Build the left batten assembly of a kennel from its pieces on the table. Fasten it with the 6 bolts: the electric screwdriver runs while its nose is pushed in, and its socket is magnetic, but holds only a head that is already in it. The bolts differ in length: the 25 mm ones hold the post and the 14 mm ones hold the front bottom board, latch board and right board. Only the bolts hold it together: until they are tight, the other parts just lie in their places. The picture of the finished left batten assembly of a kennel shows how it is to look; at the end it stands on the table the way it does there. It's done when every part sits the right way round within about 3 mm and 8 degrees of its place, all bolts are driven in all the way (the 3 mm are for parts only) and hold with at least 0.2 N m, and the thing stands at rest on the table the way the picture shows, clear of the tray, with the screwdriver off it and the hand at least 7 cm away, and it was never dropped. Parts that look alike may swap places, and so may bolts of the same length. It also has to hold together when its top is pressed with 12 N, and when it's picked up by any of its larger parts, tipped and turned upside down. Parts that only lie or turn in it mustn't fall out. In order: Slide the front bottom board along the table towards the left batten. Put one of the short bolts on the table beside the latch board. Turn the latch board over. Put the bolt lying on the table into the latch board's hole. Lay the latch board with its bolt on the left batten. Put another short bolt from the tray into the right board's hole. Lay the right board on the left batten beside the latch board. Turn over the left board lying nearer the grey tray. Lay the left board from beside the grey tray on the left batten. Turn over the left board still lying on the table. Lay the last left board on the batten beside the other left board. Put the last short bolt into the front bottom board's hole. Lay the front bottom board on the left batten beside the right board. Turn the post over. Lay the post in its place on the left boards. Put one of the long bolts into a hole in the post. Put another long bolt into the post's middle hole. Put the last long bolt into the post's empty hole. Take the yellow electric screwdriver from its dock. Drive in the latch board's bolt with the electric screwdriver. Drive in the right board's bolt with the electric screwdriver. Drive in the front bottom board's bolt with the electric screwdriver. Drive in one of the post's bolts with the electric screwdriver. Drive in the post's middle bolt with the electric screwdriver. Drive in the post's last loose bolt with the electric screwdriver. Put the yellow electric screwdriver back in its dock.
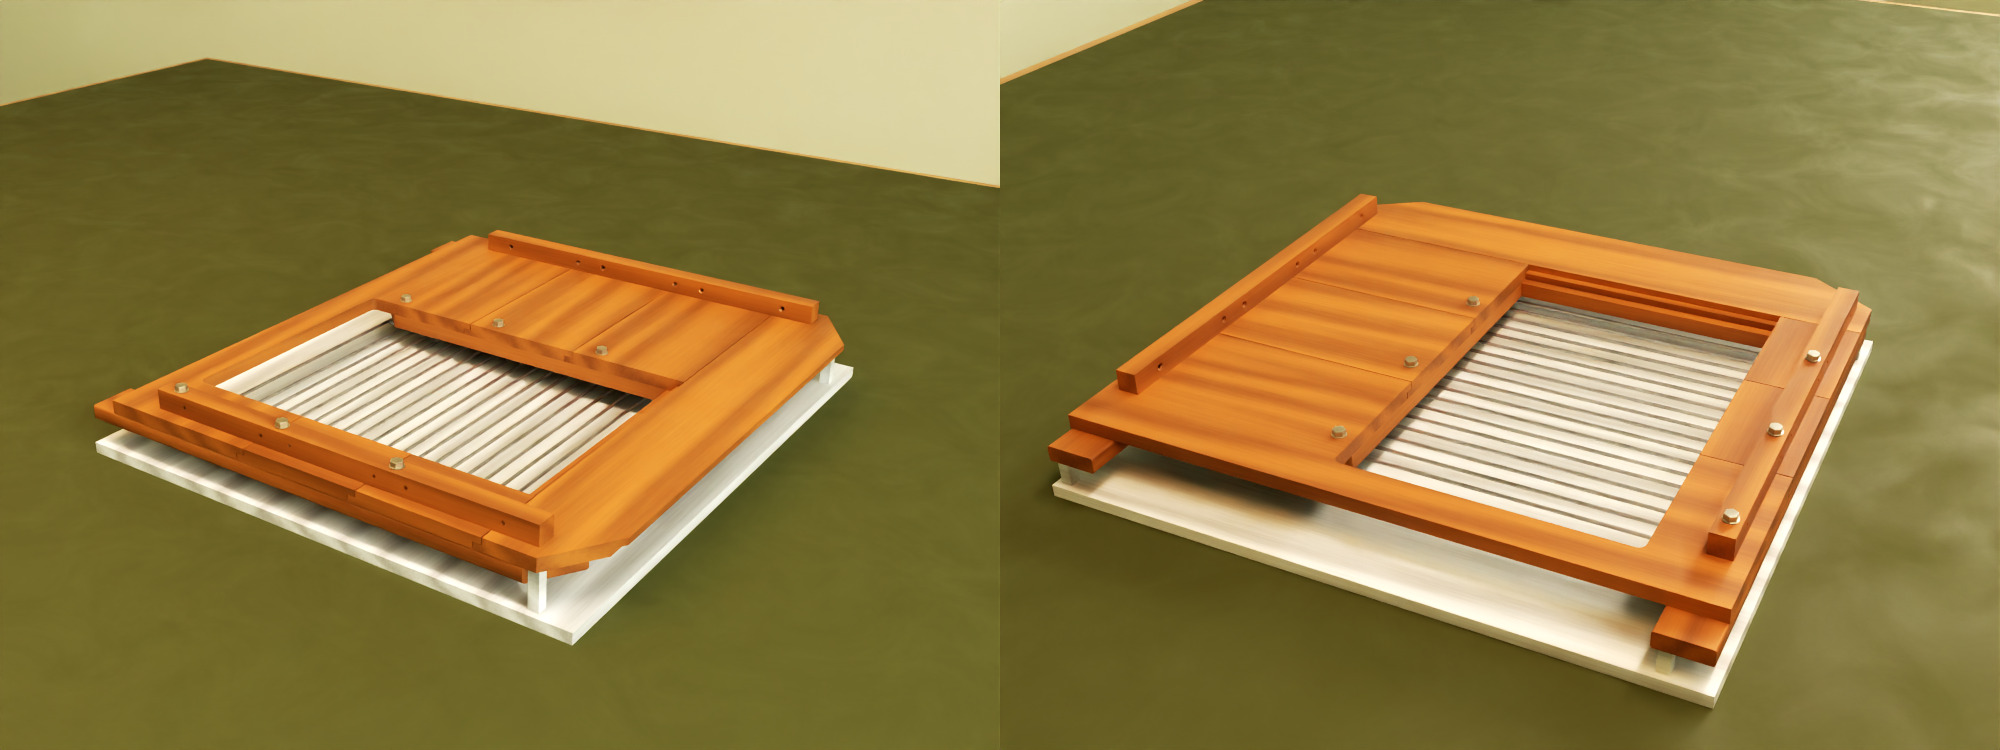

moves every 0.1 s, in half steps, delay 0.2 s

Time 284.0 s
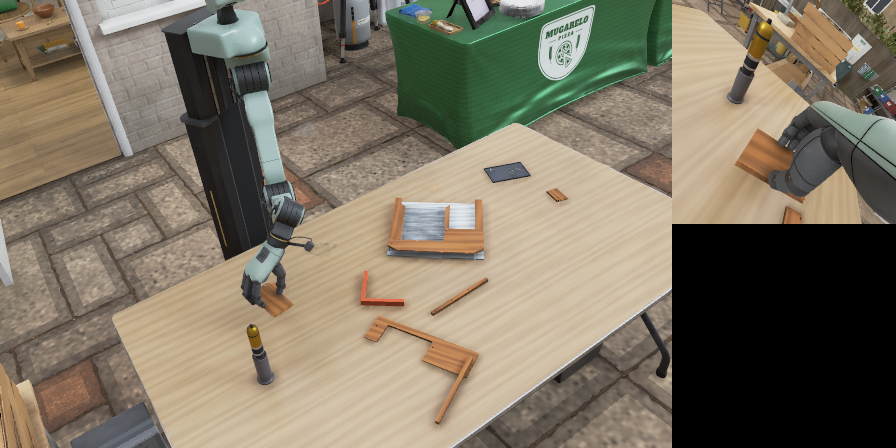C539 R423808553497600498423497436046t519524648i527587650m505592650r484585646e425791650

R595498528500490500500
R596498531500490500500
R596498531500488500500
R594500532500488500500
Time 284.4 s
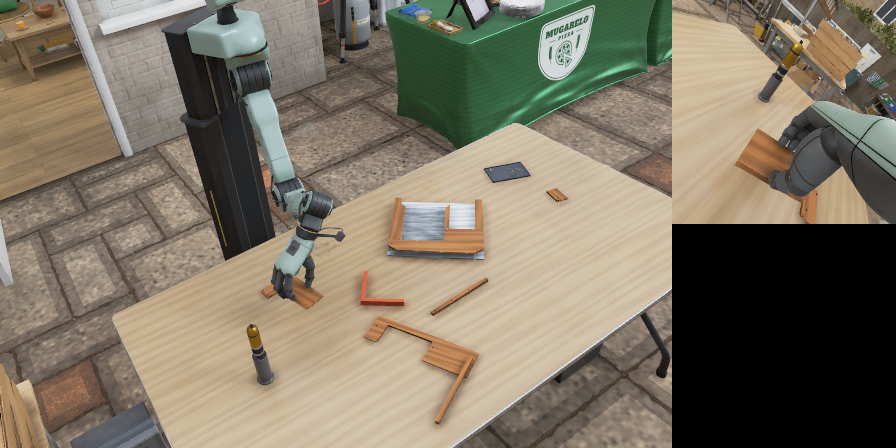C539 R445807557498600498428497430046t519524648i527587650m505592650r484585646e433791653

R593500534499488498500
R593498536501488498500
R595498536502488499500
R595498536500488500500
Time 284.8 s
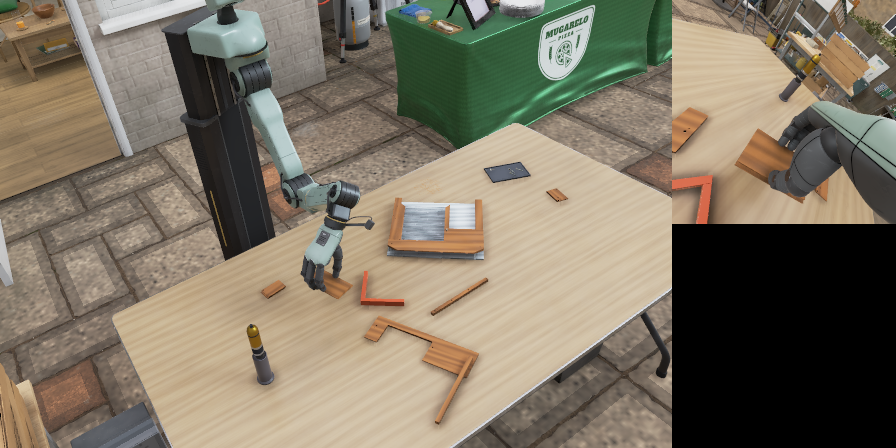C539 R466807565498600497435496424046t519524648i527587650m505592650r484585646e442790656

R597498535499488498500
R597498535500488500500
R595498534500490500500
R595500534499490498500
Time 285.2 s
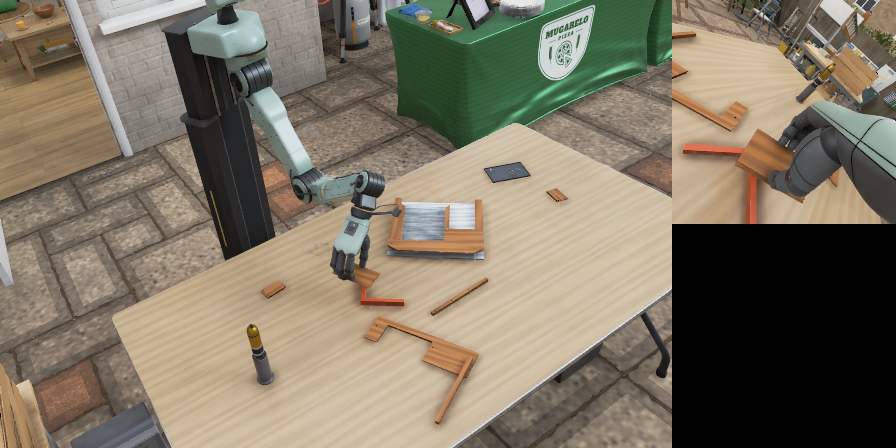C539 R485806572498600497441496419046t519524648i527587650m505592650r484585646e451788660

R595502536499488498500
R592500541500488500500
R590502546500488500500
R587502551499488498500
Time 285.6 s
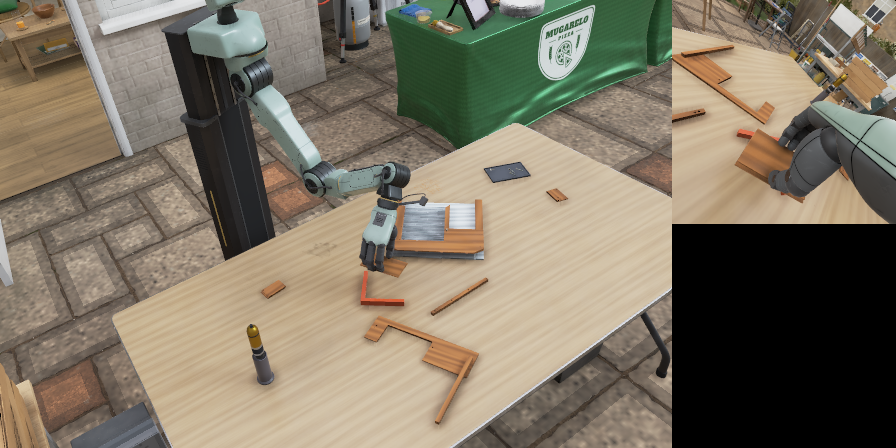C539 R509807581498600496449496414046t519524648i527587650m505592650r484585646e461784662

R584504556501488498500
R581504559501488498500
R579506561500488500500
R579504561500490500500
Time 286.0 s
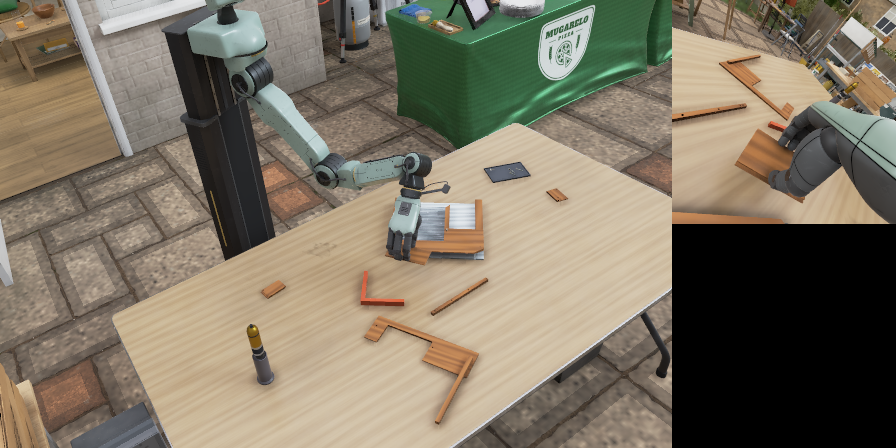C539 R529807593498600496457496410046t519524648i527587650m505592650r484585646e470780667

R579504561499490498500
R578504563499488498500
R575506568500488500500
R573506569500490500500
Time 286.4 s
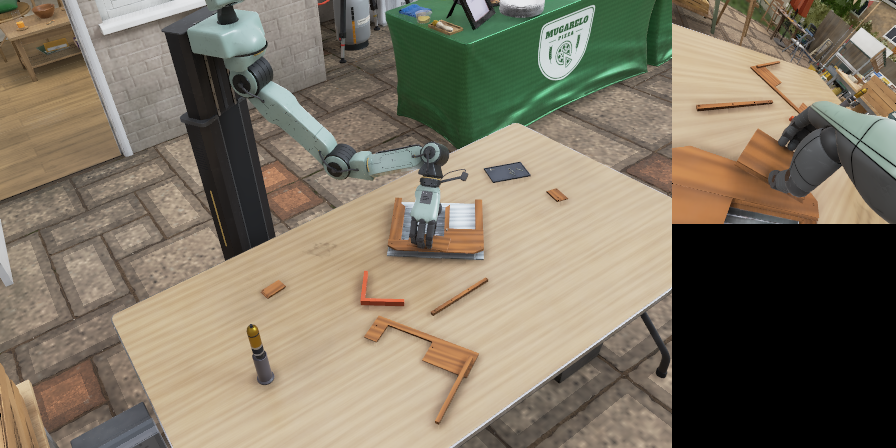C539 R546808607498600496465495407046t519524648i527587650m505592650r484585646e478775673

R572506571499490498500
R568508572499488498500
R565508571500488500500
R561512562502490499500
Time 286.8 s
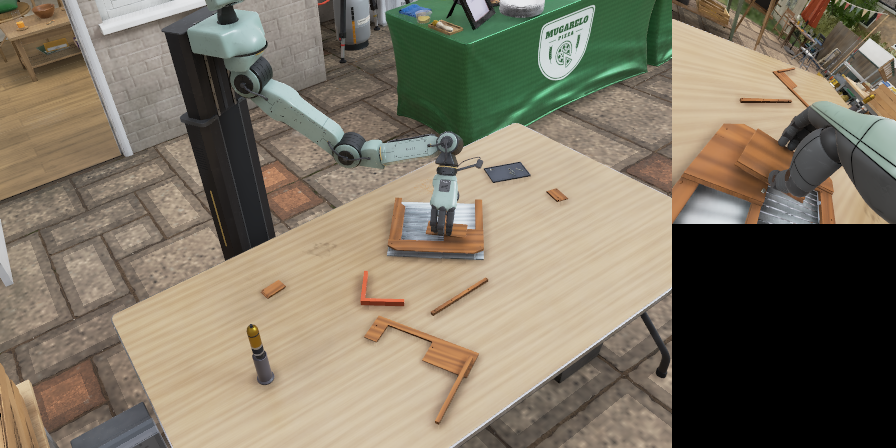C539 R563810622498600495473495404046t519524648i527587650m505592650r484585646e487769681

R549516551501492498500
R535520536
R520520521499496498500
R509518510
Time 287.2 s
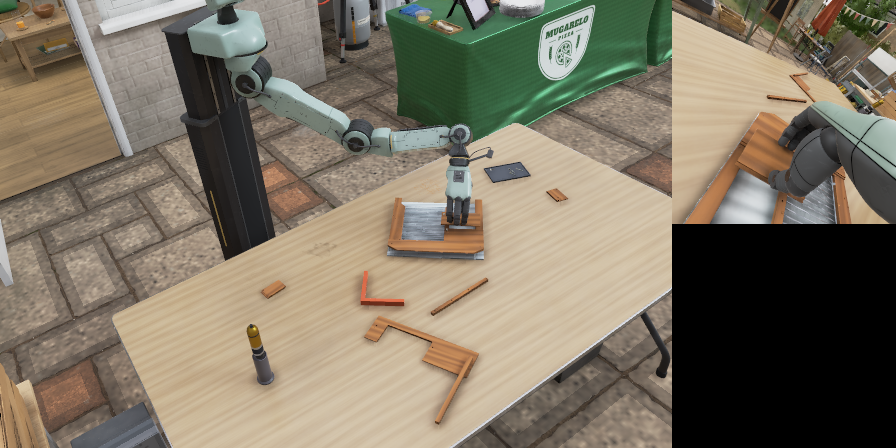C539 R575813635498600495479495402046t519524648i527587650m505592650r484585646e494761687

R503514503
hold
R500502500
hold
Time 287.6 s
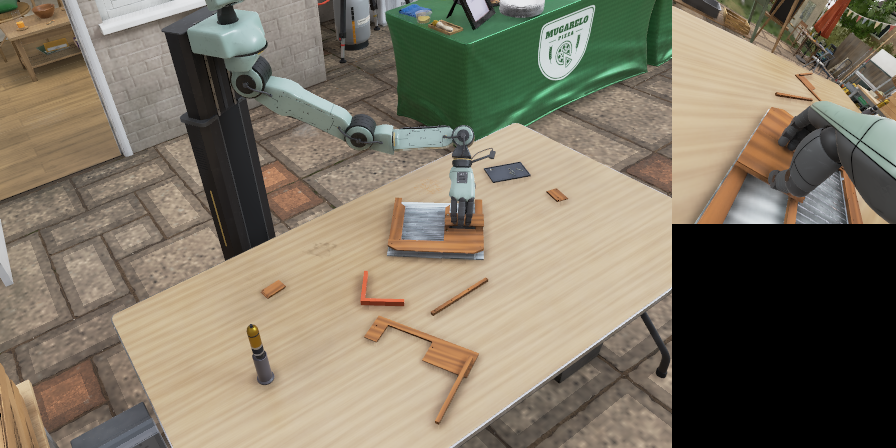C539 R579817639499600495482495402046t519524648i527587650m505592650r484585646e496758689

hold
hold
hold
hold
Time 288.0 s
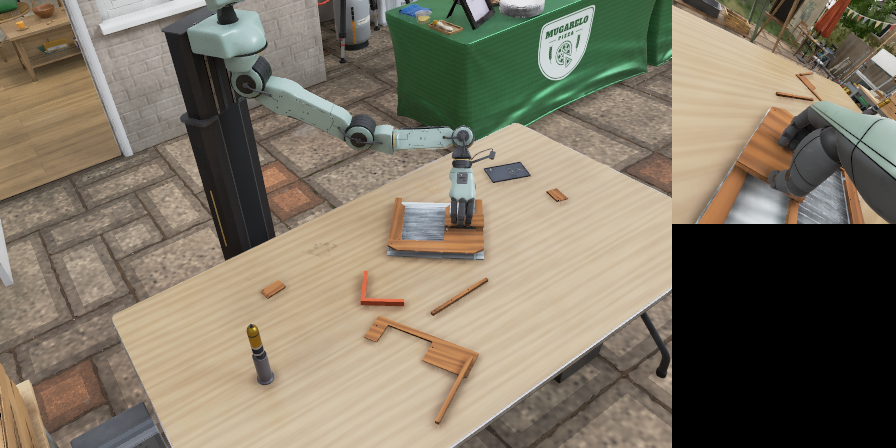C539 R579818639499600495482495402046t519524648i527587650m505592650r484585646e496759689

hold
hold
hold
hold
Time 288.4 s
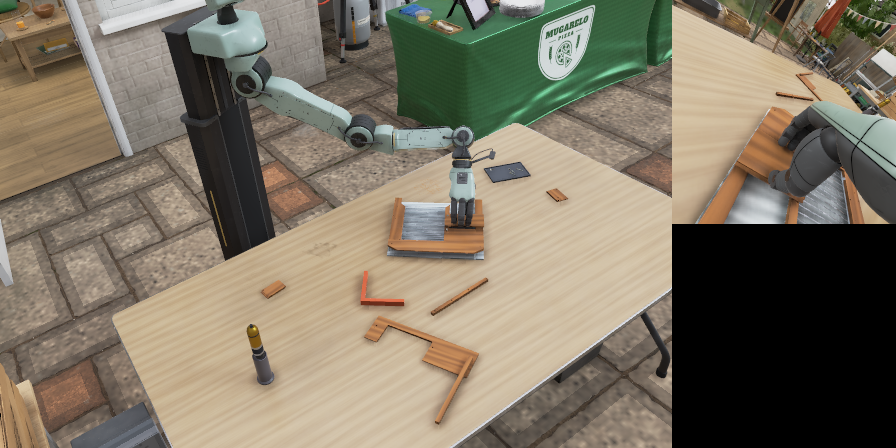C539 R579818639499600495482495402046t519524648i527587650m505592650r484585646e496759689

hold
hold
hold
hold
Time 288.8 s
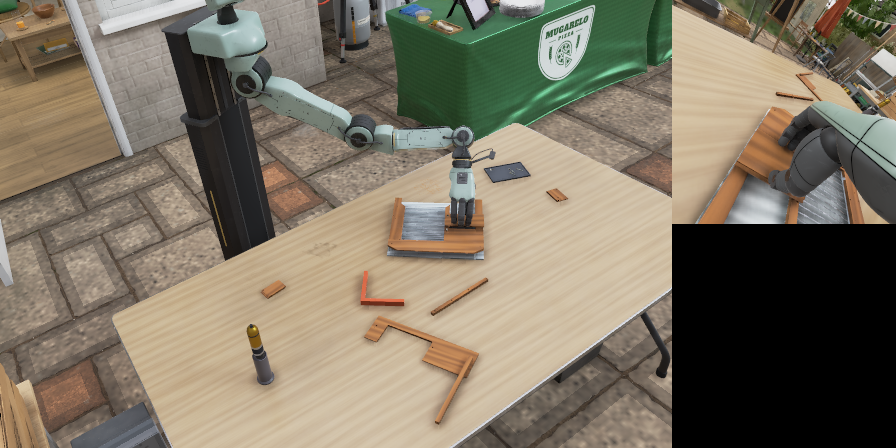C539 R579818639499600495482495402046t519524648i527587650m505592650r484585646e496759689

hold
hold
hold
hold
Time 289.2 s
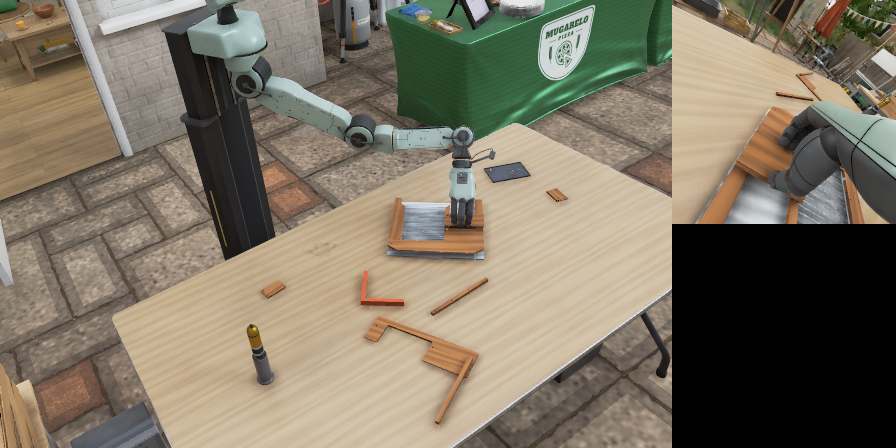C539 R579818639499600495482495402046t519524648i527587650m505592650r484585646e496759689

hold
hold
hold
hold
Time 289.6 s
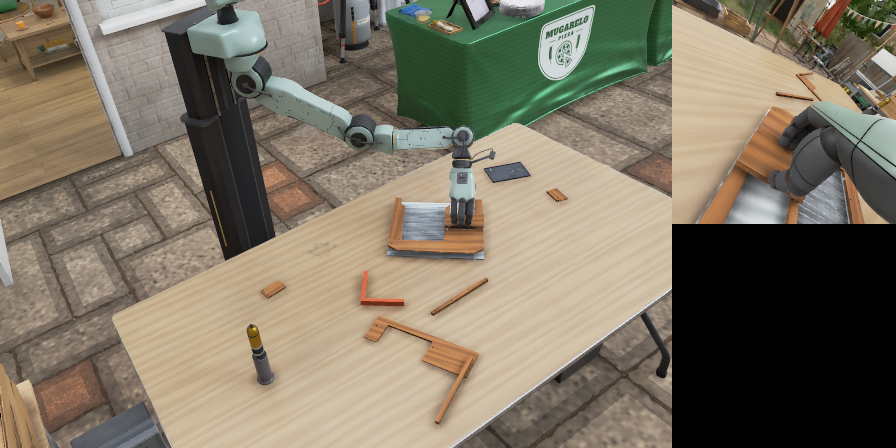C539 R579818639499600495482495402046t519524648i527587650m505592650r484585646e496759689

hold
hold
hold
hold
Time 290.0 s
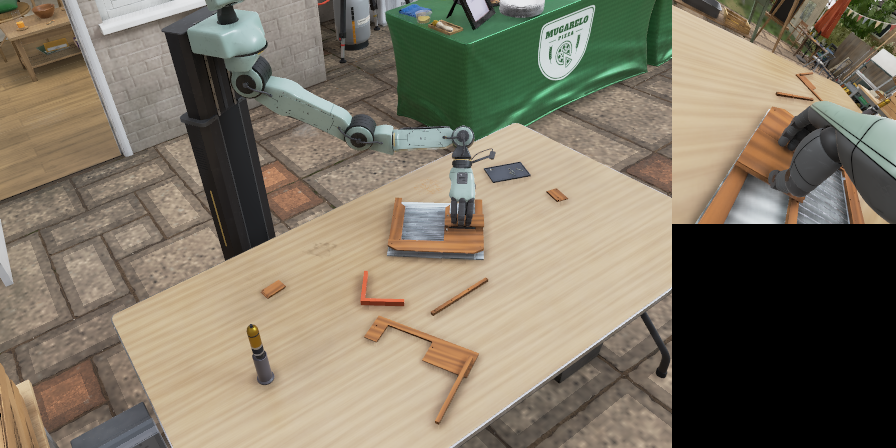C539 R579818639499600495482495402046t519524648i527587650m505592650r484585646e496759689

hold
hold
hold
hold
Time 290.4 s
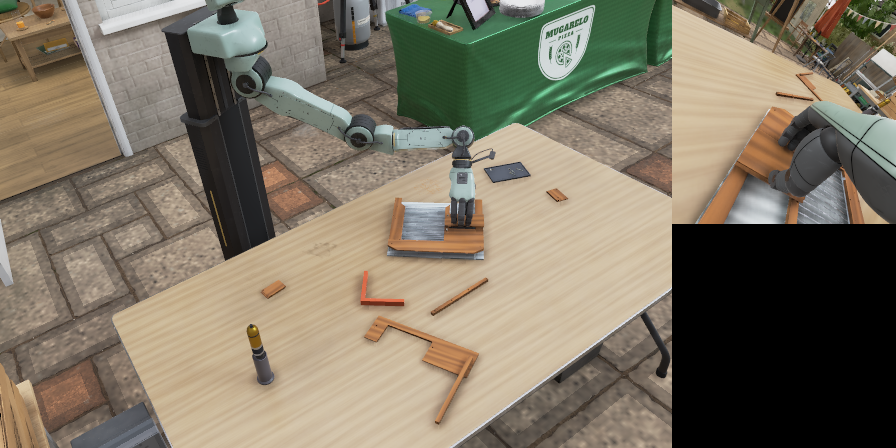C539 R579818639499600495482495402046t519524648i527587650m505592650r484585646e496759689

hold
hold
hold
hold
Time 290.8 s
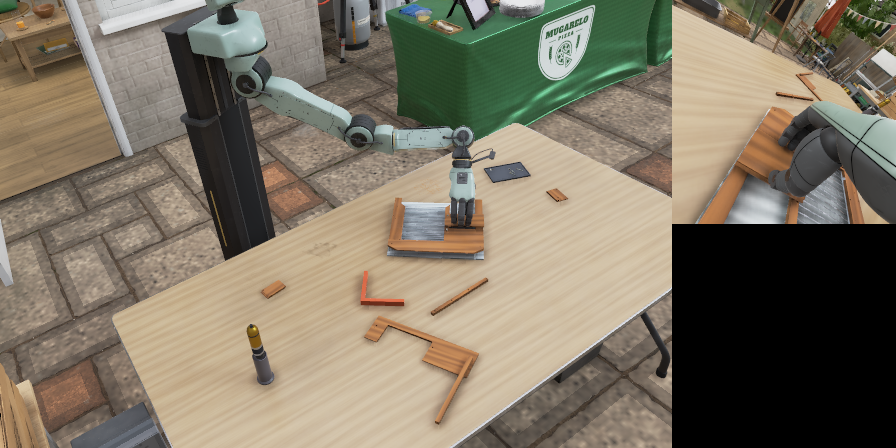C539 R579818639499600495482495402046t519524648i527587650m505592650r484585646e496759689

hold
hold
R498500501
R498502501
R499506502
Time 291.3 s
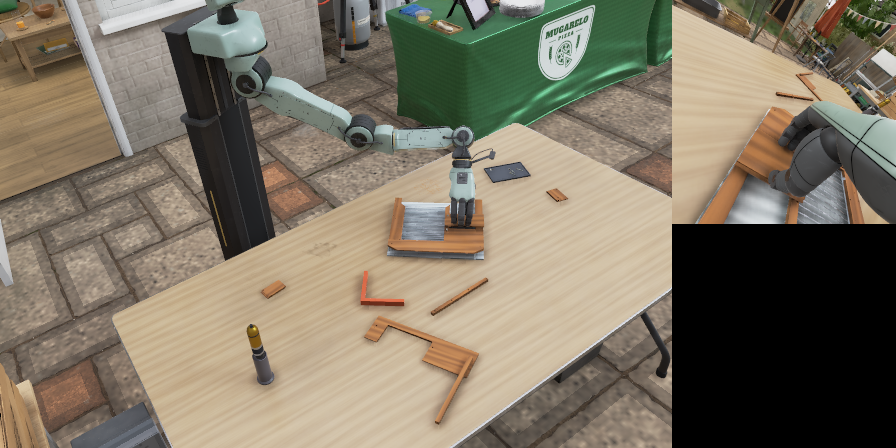C539 R579818639499600495482495402046t519524648i527587650m505592650r484585646e496759689

R499508502502502501500
R498508501
R499506498500500500500
R500506500
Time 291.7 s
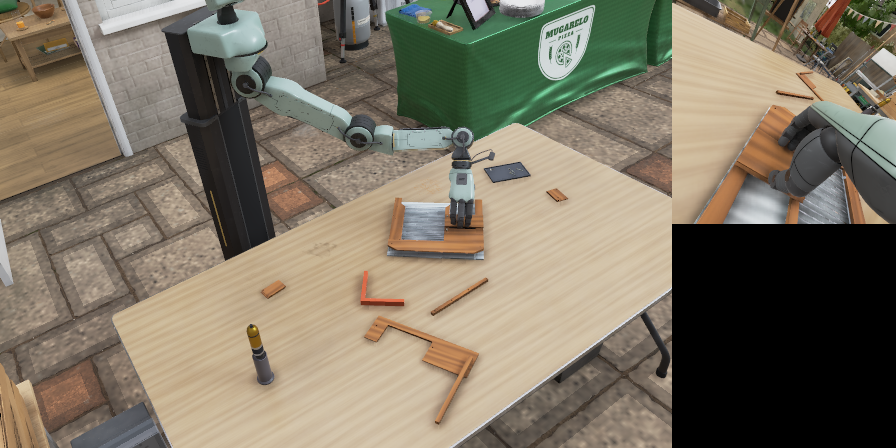C539 R578819640499600495481495402046t519524648i527587650m505592650r484585646e496759689

R500504500
hold
hold
hold
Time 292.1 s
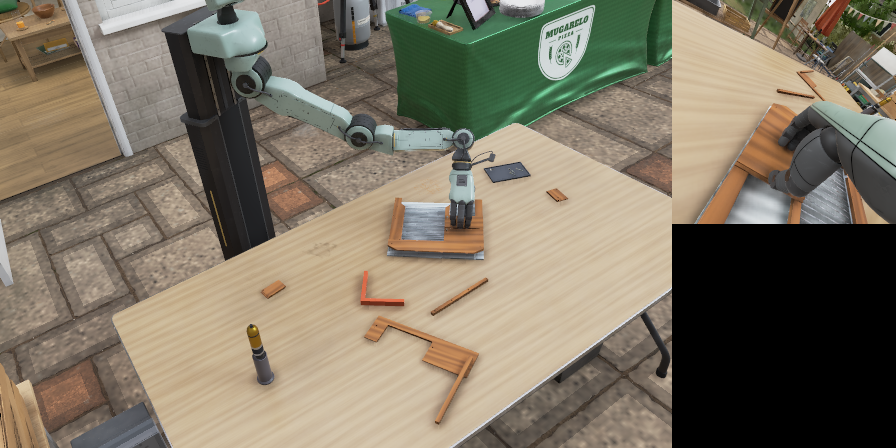C539 R578820640499600496481495402046t519524648i527587650m505592650r484585646e496758689

Rt501515497i500491499m500492499r500501500
Rt499488503i500507502m500500501
hold
Rt499485503
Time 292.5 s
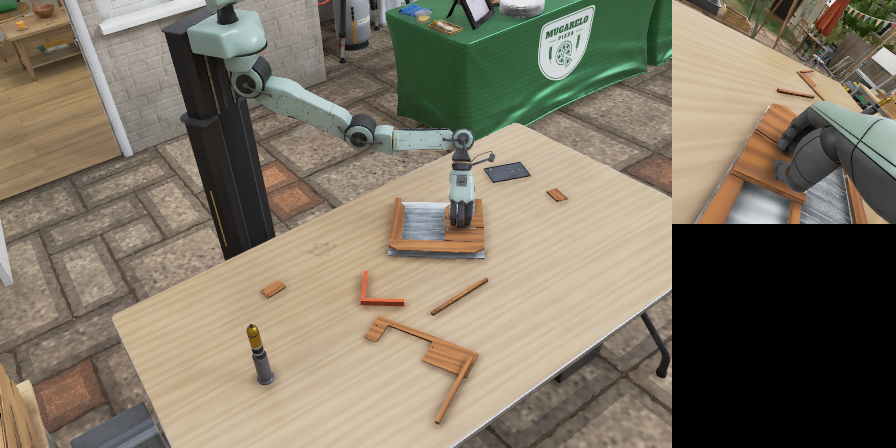C539 R578820640499600496481495402022t521540645i527578648m505585649r484585646e496758689

Rt499490502
Rt499493502
Rt500494502
Rt500494501
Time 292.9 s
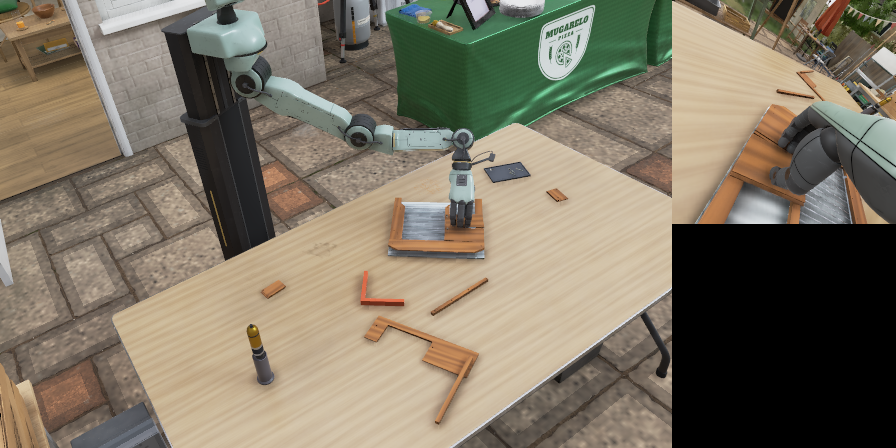C539 R578820640499600496481495402037t520529648i527585650m505586650r484586646e496758688

hold
hold
R499508502
R499512504t500497500
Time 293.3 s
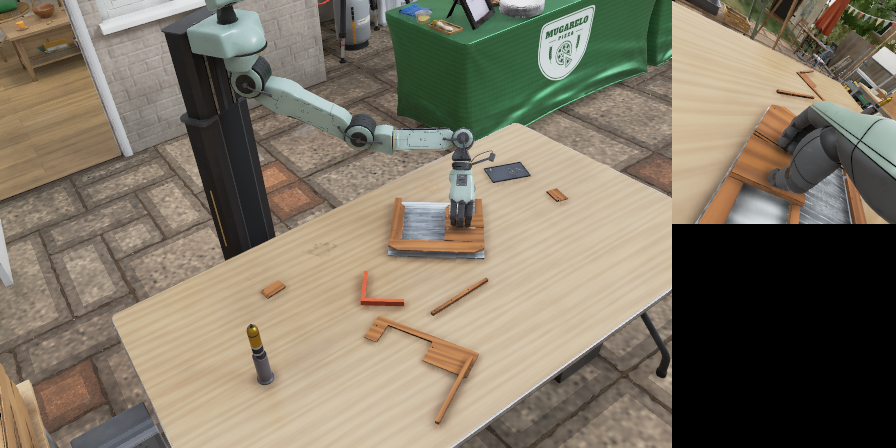C539 R578819639499600496481496402040t519526649i527585650m505586650r484586646e496758688

hold
hold
R499512502t500497501
hold
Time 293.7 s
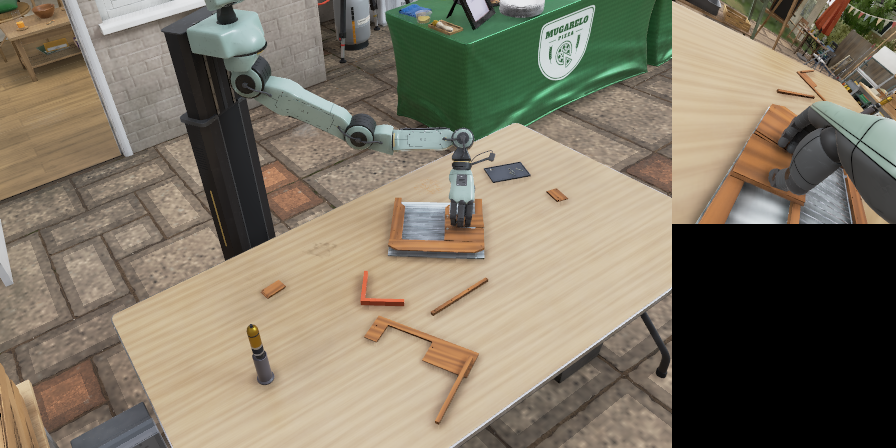C539 R578819640499600496481496402040t519526649i527585650m505586650r484586646e496758688

hold
hold
hold
hold
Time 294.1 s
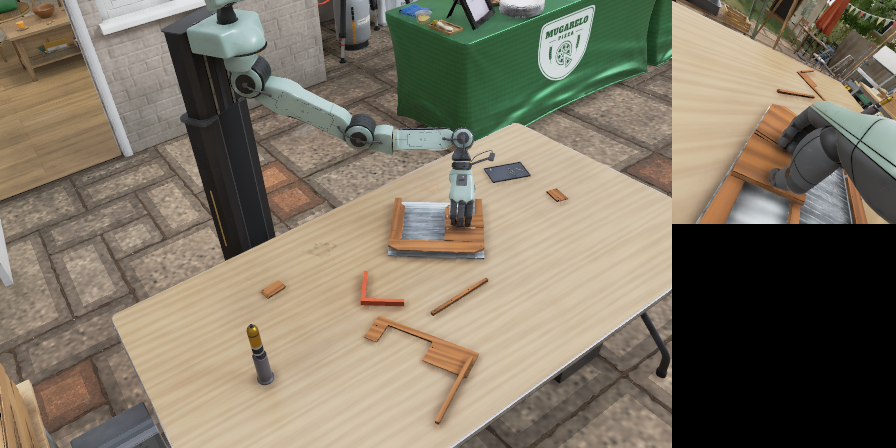C539 R578819640500600496481496402039t519527649i527585650m505586650r484586646e496758688

hold
Rt500493500i500503500m500503500r500503500
Rt500489500i500506500m500506500r500507500
Rt500485500i500508500m500508500r500508500
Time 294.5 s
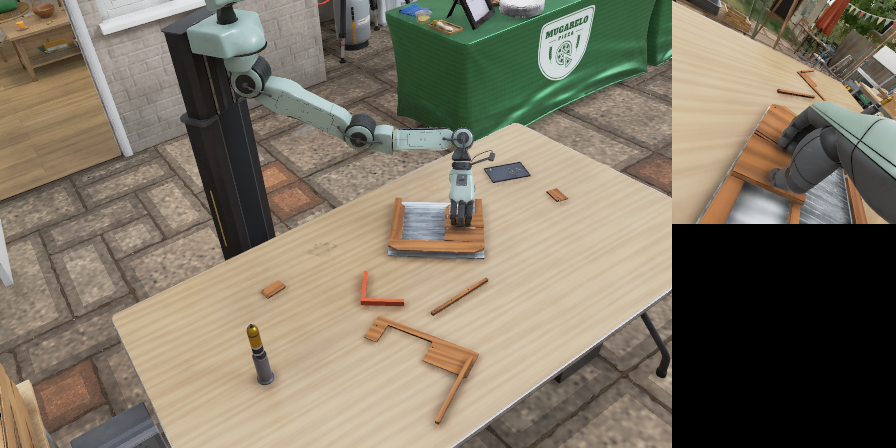C539 R578819640500600496481496402039t519527649i527585650m505586650r484586646e496758688

Rt500484500
Rt500486500
Rt500489500
hold
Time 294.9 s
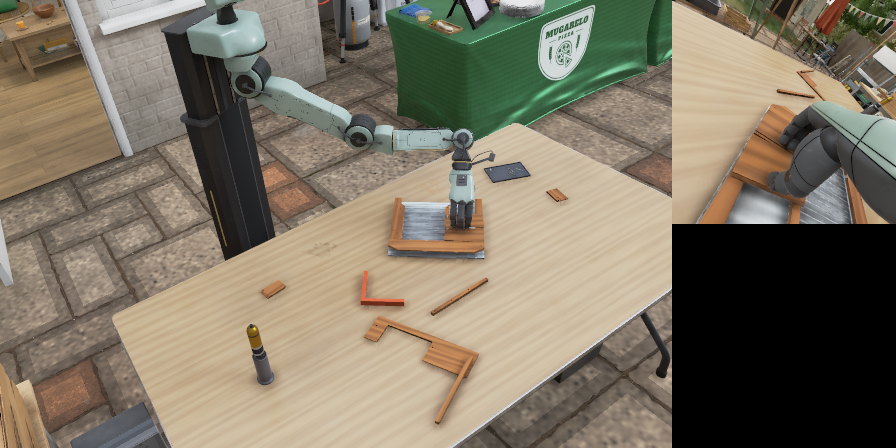C539 R578820640499600496481496402054t520520648i527593650m505593650r484594646e496758688

R498508501t500500501
R498508499t500504501
R498508494t500506501
R498506492t500506500
